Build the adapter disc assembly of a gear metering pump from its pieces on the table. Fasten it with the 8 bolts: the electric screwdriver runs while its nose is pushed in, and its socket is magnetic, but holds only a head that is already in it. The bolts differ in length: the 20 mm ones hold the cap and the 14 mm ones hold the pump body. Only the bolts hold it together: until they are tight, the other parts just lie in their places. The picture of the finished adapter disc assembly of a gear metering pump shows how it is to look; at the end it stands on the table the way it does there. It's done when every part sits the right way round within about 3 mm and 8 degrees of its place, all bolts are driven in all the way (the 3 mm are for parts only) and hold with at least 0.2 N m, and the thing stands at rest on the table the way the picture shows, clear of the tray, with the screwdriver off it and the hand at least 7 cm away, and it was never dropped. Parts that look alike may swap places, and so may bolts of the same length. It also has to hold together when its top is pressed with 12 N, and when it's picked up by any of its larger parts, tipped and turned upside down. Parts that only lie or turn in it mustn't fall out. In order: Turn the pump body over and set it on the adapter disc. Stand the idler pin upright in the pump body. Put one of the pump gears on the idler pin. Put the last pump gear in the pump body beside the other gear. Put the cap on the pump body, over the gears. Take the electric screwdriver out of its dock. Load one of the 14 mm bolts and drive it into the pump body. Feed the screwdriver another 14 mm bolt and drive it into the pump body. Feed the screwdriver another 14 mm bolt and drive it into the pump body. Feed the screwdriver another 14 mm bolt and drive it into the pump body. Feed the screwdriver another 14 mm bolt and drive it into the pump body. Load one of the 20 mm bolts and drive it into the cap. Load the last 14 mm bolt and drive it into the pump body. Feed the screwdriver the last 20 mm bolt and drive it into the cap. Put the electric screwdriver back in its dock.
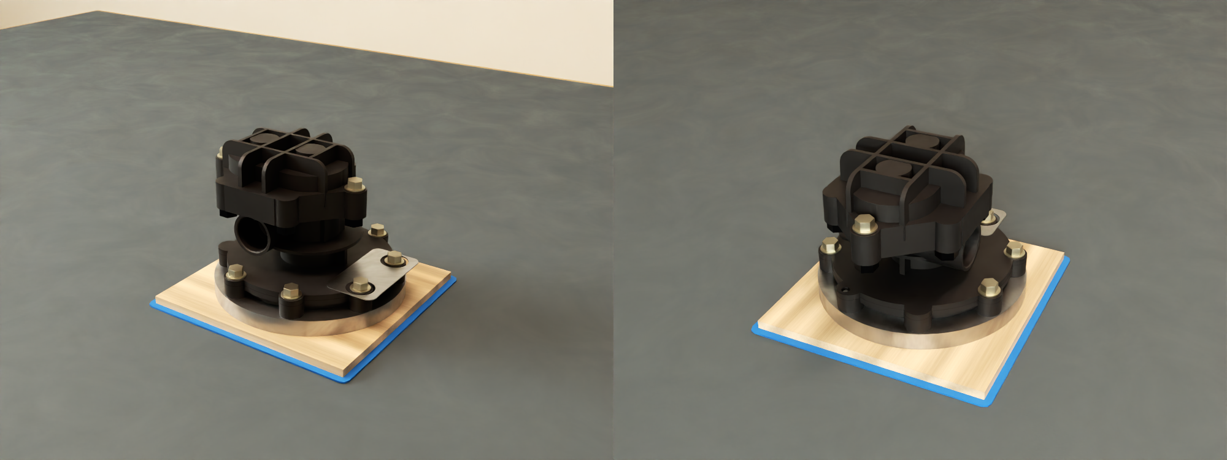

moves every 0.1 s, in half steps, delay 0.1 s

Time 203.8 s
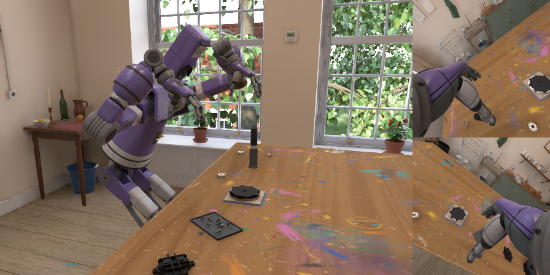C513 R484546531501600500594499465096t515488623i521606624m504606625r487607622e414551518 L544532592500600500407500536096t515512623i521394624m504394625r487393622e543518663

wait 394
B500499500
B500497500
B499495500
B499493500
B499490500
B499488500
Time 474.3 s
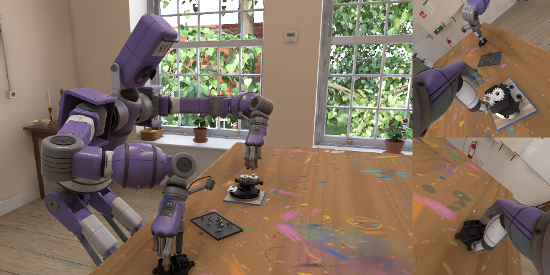C513 R479615425500600500467500405038t515510624i515583626m506544574r490540566e414554438 L543589531501600501533499594048t515484625i524422625m506421626r490460566e518547616

hold
Rt500504500i500497500
Rt500510500i500492500
Rt500502500i500499500
Rt500506499i500495499m500500498r500500499
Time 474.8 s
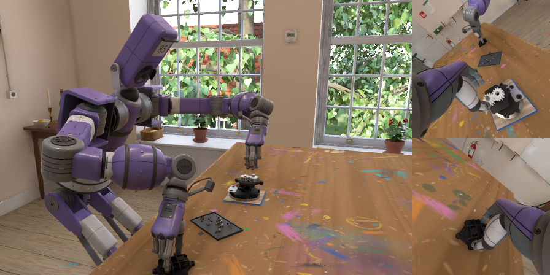C513 R479615425501600499468500405031t515515624i515579626m506544574r490540566e414554438 L543589531501600501533499594048t515484625i524422625m506421626r490460566e518547616

Rt501506499i500495499m500500497r500500497
Rt501508499i500493499m500500497
Rt501508500i501493500m500500497r500500497
Ri500493500m500500497r500500497
Rt500509499i500492499m500500497
Rt500511498i500490498m500500497r500500497
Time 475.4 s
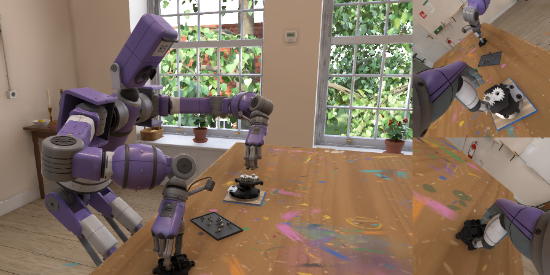C513 R479615425501600499468500405026t515518624i516575625m506544570r490540562e414554438 L543589531501600501533499594048t515484625i524422625m506421626r490460566e518547616

Rt500512498i501489498m500500497
Rt500512498m500500497r500501497
Ri501488498m500500497
Rm500500497r500501498
Rm500501498r500501499
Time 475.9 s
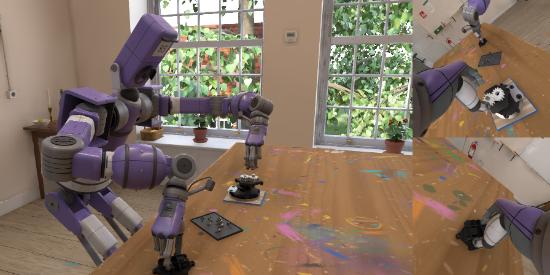C513 R479615425501600499468500405025t515520624i515575625m506544565r490541558e414554438 L543589531501600501533499594048t515484625i524422625m506421626r490460566e518547616

Rr500501499
Rm500501499
Rr499501499
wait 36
R498498499 L500496500
R498482499t501512498 L503484505500498500500
R503466505500496500500 L506474515500492500500
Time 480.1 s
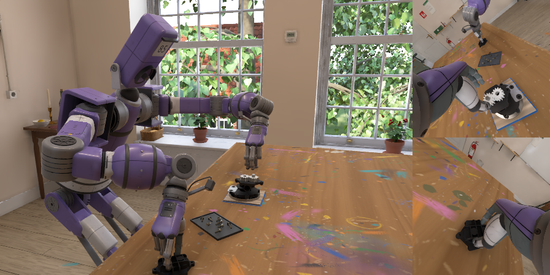C513 R479615425500600499468500405023t515521624i515573625m506545563r489543556e414554438 L543588531501600501533499594048t515484625i524422625m506421626r490460566e518547616

R512460521500488500500t500511498 L517478537500480500500
R520468534500478500500 L527488557500470500500
R529478547500468500500 L533492566500464500500
R531486554500464500500e513492500 L534492568500462500500
R531490554501464498500 L535492566500464500500e479490558
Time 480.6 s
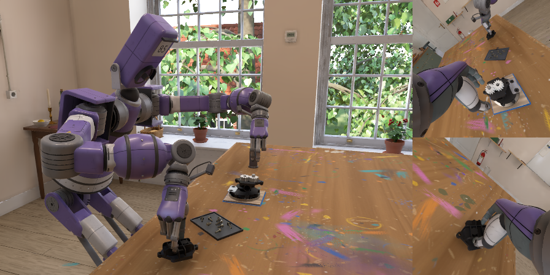C513 R483606431501600499483500401023t515521624i515573625m506545563r489543556e414552438 L549584542501600501512499599048t515484625i524422625m506421626r490460566e516545627

R534488556501462498500 L537494567500462500500
R532488555501464498500 L536496564498464499500
R534490557500462500500 L534498568500462500500
R534488557500464500500 L533494568500464500500
R534486557501464498500 L531494565500464500500e476490541
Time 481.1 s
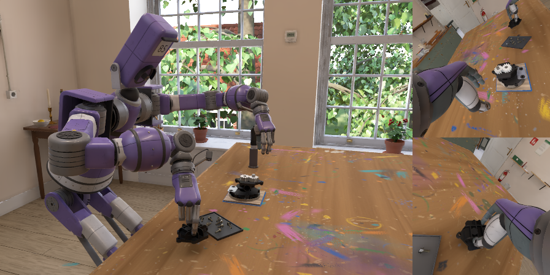C513 R492604447501600499518499402023t515521624i515573625m506545563r489543556e419551438 L559582561501600500477500597048t515484625i524422625m506421626r490460566e510544642

R532486557501462498500 L531496565500462500500
R531488554499462497500 L529494564500462500500
R531490554499464497500 L529492564500464500500
R531490554500464500500 L531492565501464498500
R531490554500462500500 L533494566501462498500
